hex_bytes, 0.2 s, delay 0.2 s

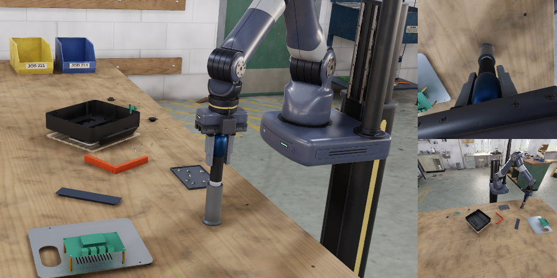R 59 501 1276, 0 100 0, 92 0 39, 34. Base. Camera 664, 3 33 94, 100 -8 0

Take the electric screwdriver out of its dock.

7FB8047A1800800800FF7800800800
